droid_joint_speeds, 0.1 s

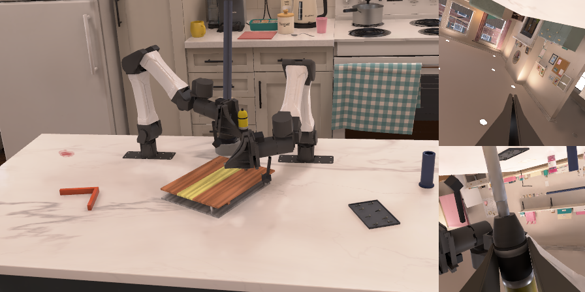R joints 65 -7 137 -31 91 0, 253 104 932, 43 89 -16, -90 44 1, 32. L joints 6 16 118 -33 24 2, 484 97 920, 30 -95 -8, 93 31 -21, 1. Camera 2036 417 1634, -90 -20 -38, -19 98 -6

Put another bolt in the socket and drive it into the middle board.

[0.02, 0.00, 0.00, 0.00, 0.04, -0.01, 0.64, 0.00, 0.00, 0.00, 0.00, 0.00, 0.00, 1.00]
